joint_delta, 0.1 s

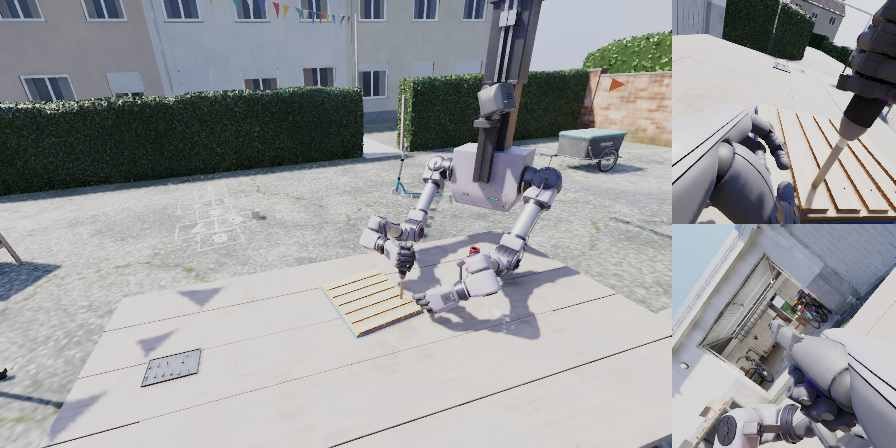R joints 41 -2 80 84 -80 31, 605 10 214, -45 89 1, 89 45 3, 0, tips 65 96 80, 21 36 68, 5 32 63, -11 31 62, -28 43 73. L joints 35 -8 82 44 -79 14, 635 20 60, -18 -79 -59, -97 24 -2, 3, tips 16 -34 109, 22 -59 110, 5 -43 74, -11 -40 66, -27 -38 59. Torso joints 291. Base. Camera 1437 419 734, -66 -63 -41, -68 73 -5

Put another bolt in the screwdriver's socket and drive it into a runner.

R506500509499499514500t499500500i500502495m500504494r500502496l500501499 L501500499500500500500t500500500i500500500m500500500r500500500l500499500 B500500500
